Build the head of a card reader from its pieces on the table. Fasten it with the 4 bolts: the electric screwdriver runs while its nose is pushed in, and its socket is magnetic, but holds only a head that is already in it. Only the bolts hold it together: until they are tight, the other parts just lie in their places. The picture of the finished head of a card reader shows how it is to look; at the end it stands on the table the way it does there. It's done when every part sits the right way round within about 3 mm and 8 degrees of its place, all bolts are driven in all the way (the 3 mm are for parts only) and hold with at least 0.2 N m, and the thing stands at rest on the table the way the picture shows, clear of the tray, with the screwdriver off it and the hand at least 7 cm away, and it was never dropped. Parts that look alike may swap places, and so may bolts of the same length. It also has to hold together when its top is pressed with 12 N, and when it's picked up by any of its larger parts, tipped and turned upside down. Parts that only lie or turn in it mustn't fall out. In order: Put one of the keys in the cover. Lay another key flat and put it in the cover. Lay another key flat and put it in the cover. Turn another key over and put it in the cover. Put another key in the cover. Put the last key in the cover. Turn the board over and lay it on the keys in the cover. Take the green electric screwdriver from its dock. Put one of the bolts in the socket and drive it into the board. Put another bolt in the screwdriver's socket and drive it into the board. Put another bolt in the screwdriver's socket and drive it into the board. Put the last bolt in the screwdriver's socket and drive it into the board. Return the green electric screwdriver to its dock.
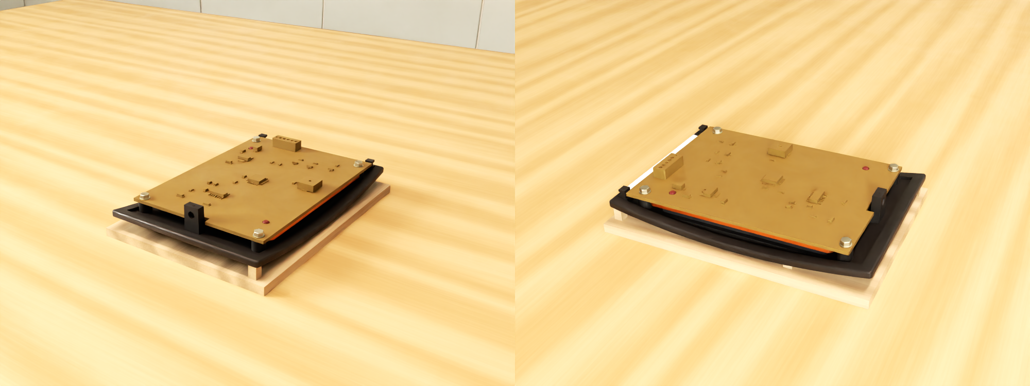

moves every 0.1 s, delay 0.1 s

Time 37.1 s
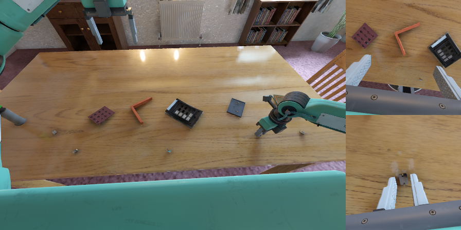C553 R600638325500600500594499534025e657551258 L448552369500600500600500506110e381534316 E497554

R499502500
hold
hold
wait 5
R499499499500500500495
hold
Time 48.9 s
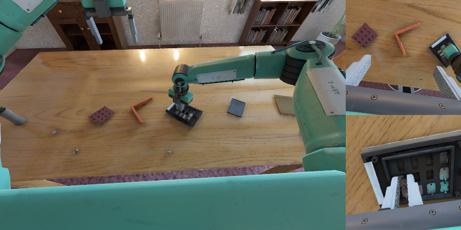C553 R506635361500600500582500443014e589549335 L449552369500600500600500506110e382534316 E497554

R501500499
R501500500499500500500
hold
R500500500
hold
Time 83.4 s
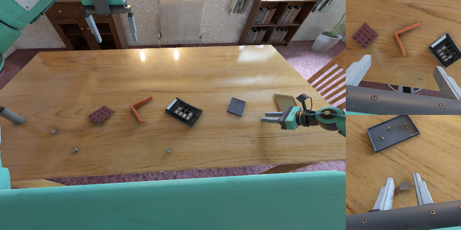C553 R611631346450575544565498576037e659552241 L448550369500600500600500506110e382533316 E497554

R500498498491467484500
R500498498493466484497
R499499498495466483500
R499498498497465482500
R500499498500465482500
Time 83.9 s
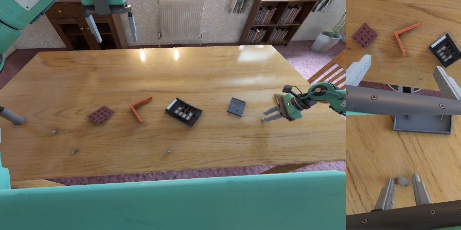C553 R612631345462592506510498599030e657551258 L448550369500600500600500506110e382533316 E497554

R500498498502466483500
R500499498503467484500
R500499499505468484497
R500500499505473487507
R499500499505479490500
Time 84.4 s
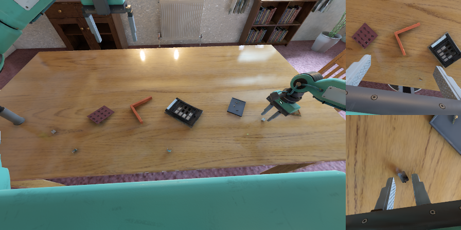C553 R612631345491600497451499587027e655551266 L448550369500600500600500506110e382533316 E497554

R499500499504486494500
R499500499502492497500
hold
hold
hold
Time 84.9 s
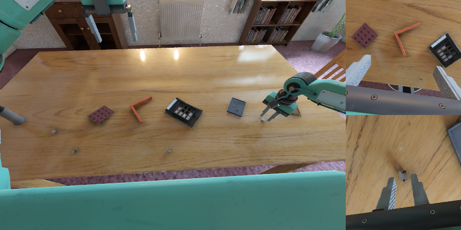C553 R612632345499600500436500577027e655551266 L448550369500600500600500506110e382533316 E497554

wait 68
R499500499
R499502499501499499503
R500504499
R500506498500500500496
R499507499500500500500
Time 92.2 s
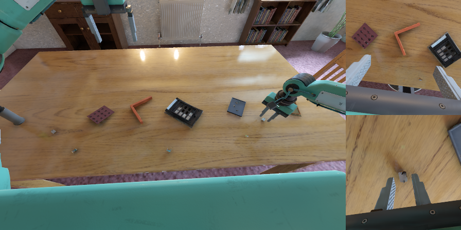C553 R612633345500600501435500576030e655551266 L448550369500600500600500506110e382533316 E497554

R499507499
R499505499
R499503499500500499500
hold
hold
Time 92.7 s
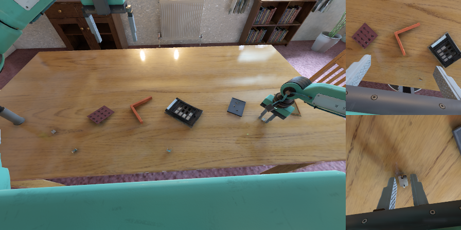C553 R612637345501600501435500576025e655552268 L448550369500600500600500506110e382533316 E497554

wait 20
R500499499
hold
hold
R499499499
hold
hold
hold
hold
hold
hold
hold
R499499499500500500495
hold
R500499499500500500495
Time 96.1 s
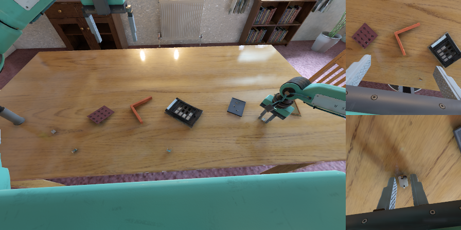C553 R612637345501600500435500576020e655552267 L448550369500600500600500506110e382533316 E497554

hold
R499498499501500500495
hold
hold
hold
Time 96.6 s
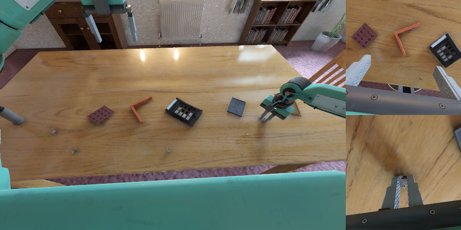C553 R612637345501600501435500576014e655552267 L448550369500600500600500506110e382533316 E497554

R500499500500500500496
R500499500500500500505
R499499499
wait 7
R500496499
R500493499
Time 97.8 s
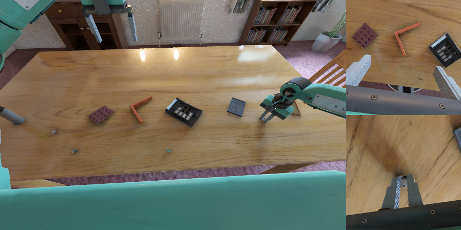C553 R612637345500600501435500576014e655552267 L448550369500600500600500506110e382533316 E497554

R498487500500501500500
R496481501500502500500e499494503
R490477503500508500500
R483475504500514499500
R473477505500522499500
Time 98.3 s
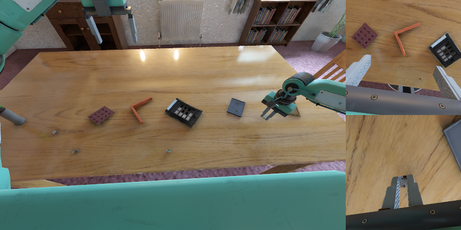C553 R610630346500600501442499581014e654551268 L448551369500600500600500506110e381534316 E497554

R464477507500529500500
R457480507500534501500e489493531
R453482508500537500500 Le502502501
R452486508500538500500e483493538
R450490508500539500500 Le503504501
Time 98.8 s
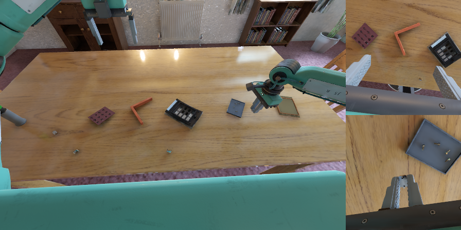C553 R589619350501600500496500600014e649548283 L448551369500600500600500506110e381534316 E497554

R451492509500538501500e478491539
R452496508500539501500
R452495511501539500500
R449501510500539500500
R450500511500539500500e467498539
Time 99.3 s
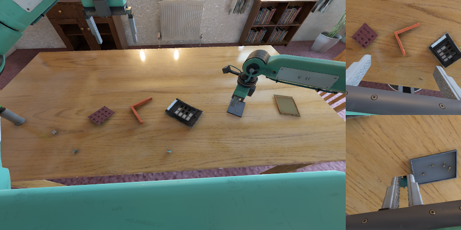C553 R566617355501600500557500582014e639546299 L448551369500600500600500506110e382534316 E497554

R450498510500539500500
R451498509501538500500
R450501508501539500500e462500532
R451505508501539500500
R451508510501539500500
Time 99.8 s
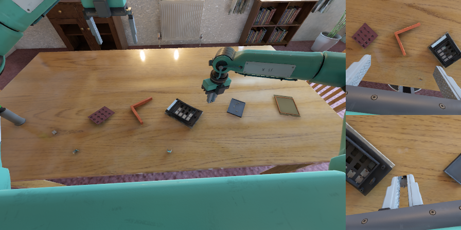C553 R537616361501600499598499519014e616544321 L448550369500600500600500506110e382533316 E497554

R453509510500537501500
R455510508500536501500
R460512506501532500500
R466515504501527500500
R477515503501519500500
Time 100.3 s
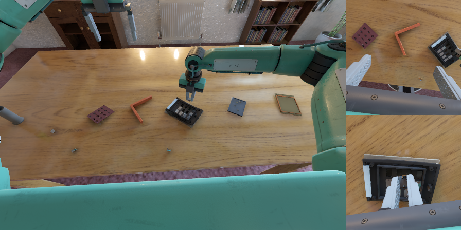C553 R514622365500600500590499457014e597548332 L449549369500600500600500506110e382533316 E497554

R486514501500512500500
R494510500
R499507500
R501503500501500501500
R501501499
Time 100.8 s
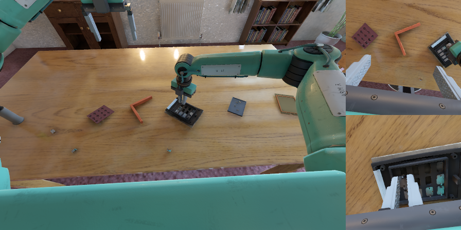C553 R509628366500600500583500444014e593551333 L449549369500600500600500506110e382533316 E497554

hold
hold
hold
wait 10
R501501499
R502503500500501499500
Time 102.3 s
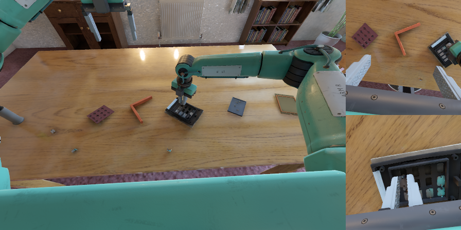C553 R509628366500600500583501444014e594551333 L449549369500600500600500506110e382533316 E497554

R502504500
R502504500
R501504500
R501504500
R501504499
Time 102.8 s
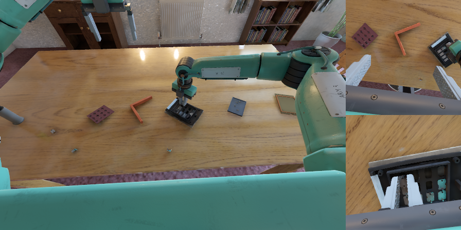C553 R510631367500600500582500443014e593552333 L449549369500600500600500506110e382533316 E497554

R501503499
R501502500
R501501500
R501501499
R501501499
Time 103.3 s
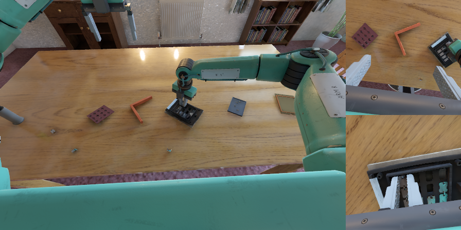C553 R510633367500600500582500443014e593553333 L449549369500600500600500506110e382533316 E497554

R500499499
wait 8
R500500498
hold
R499500498
R499500498
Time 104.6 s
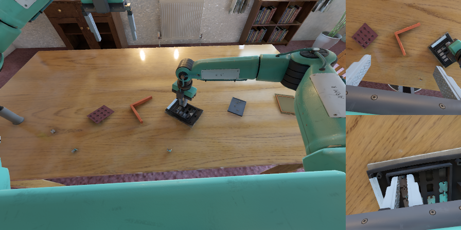C553 R510633367500600500582500443014e593553333 L449549369500600500600500506110e382533316 E497554

hold
hold
R501500499
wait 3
R501500500
hold
R500500500
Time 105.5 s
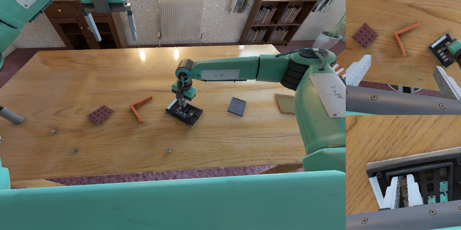C553 R509633366500600500582500443014e593554333 L449549369500600500600500506110e382533316 E497554

R500500499
hold
R501499499
hold
hold
hold
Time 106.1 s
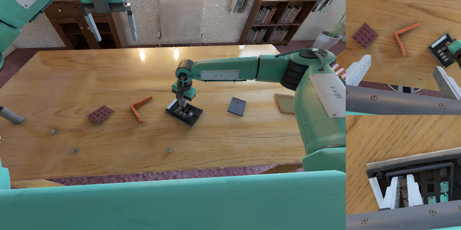C553 R509633366500600500582500443014e593554333 L449549369500600500600500506110e382533316 E497554

hold
Re503530496
hold
R501500499
R500498499500500500514
R500498499500500500504
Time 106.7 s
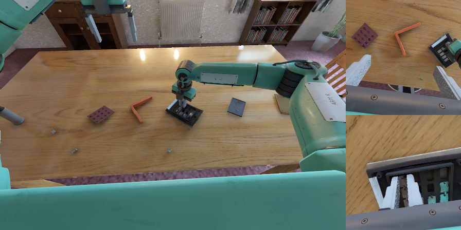C553 R510634366500600500582499443026e594562332 L449550369500600500600500506110e382533316 E497554

R500499500500500500495
hold
hold
R500499498500500500497
hold
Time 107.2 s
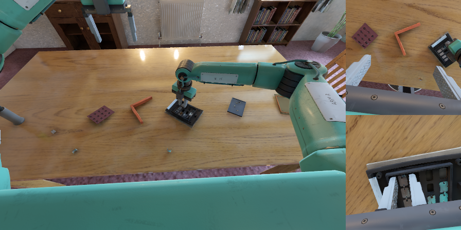C553 R510634367501600500582499443020e594562332 L449550369500600500600500506110e382533316 E497554

hold
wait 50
R500498499 L500498499
R500495499 L500495498
R501489499 L500490497500500500497e502489498
R502482499500499500500 L501484496e502480495
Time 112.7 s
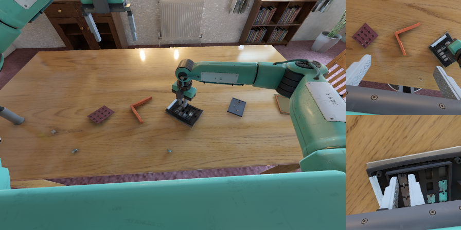C553 R510632366501600500582499443018e595561332 L449548368500600500600500506109e382531315 E497554

R504475498500497500500 L503480494500499500484e502475494
R509468497500495500500 L506481489500497500500e501475494
R517466494500491500500 L510484483501496500477e500475492
R525466490500487500500 L514488478501495500500e500474489
R531467487500484500500 L516490475500494500476e501471488
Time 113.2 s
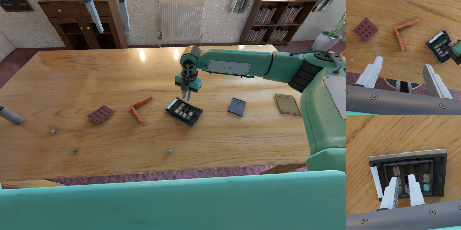C553 R516616364501600500589499454018e602552329 L452539362500600500599500511070e382517310 E497554

R535467486500481500500 L517491473500493500500e501469486
R538472486500480500500 L518492470500492500488e502472487
R542479485500480500500 L520493466500492500500
R546484484500480500500 L523493463499491499500e505486494
R549491482500480500500e539496468 L524495460499490499500
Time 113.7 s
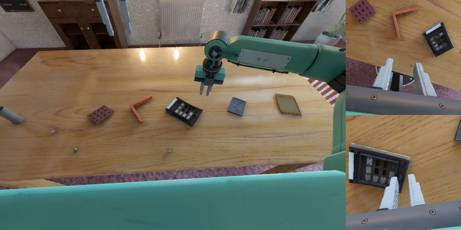C553 R537603357500600501599500488018e621546317 L462536346500600500597500525037e383503304 E497554

R551495479499480500500 L525498457500489500500e506487496
R549498479500480500500e537500462 L526500455500490500500
R548502479500480499500 L525505457500490500503e511492498
R549502481500479499500e532501458 L524507461500489499500
R549507480499479500500 L520517465499489499496
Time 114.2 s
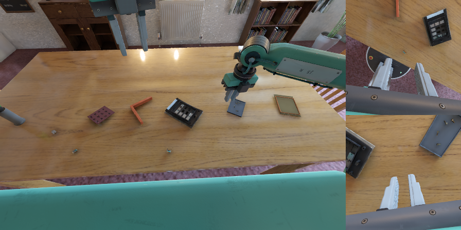C553 R563603347500600501597500525018e641548296 L476538325500600501590500544040e386497303 E497554

R547504482500480500500 L515525472499489500500
R543506482500481500500 L511538478499489500500e506505504
R536505484500484500500e516503464 L508545485500489499500
R527505487500488499500 L506548489500489499500
R518503491500492499500 L505550488500489500500
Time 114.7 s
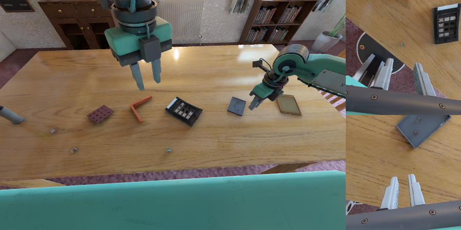C553 R583605339499600501585500552018e651549278 L482555315500600500580500560036e389496304 E497554

R510502495499495500500 L505549488500489500500
L506550488500489499500e511511513
L505551488500489499500
L505550488500489500500
L505550488500489500500
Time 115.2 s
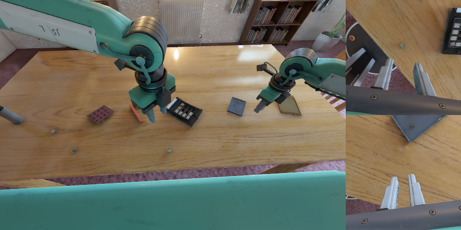C553 R588607338500600500582500557018e653549272 L485585309500600499565501576036e396504313 E497554

R499499499 L506550490501489500500e521516517
L506550491501489500500
L507549491500490499500
L505544491500491499500
L502536493500493499500e517518512
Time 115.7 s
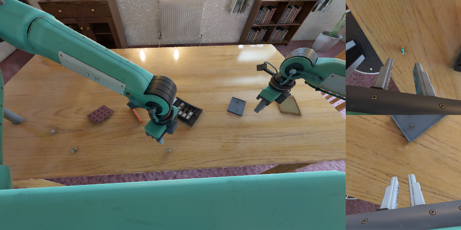C553 R587606338500600500582500557018e653549272 L489611304500600499549501587036e408515322 E497554

L501526495501495500500
L500517496501497500500
L499509497
L499503499
hold
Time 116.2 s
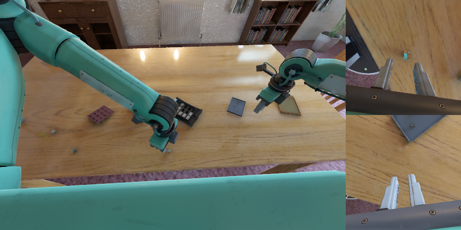C553 R587607338500600500582500557018e653549272 L489620303500600500544500590036e412520325 E497554

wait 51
L499499499500499500500
L499500499500496500500
L500500499500490500500
L501502500500482501500
L501503501500474501500
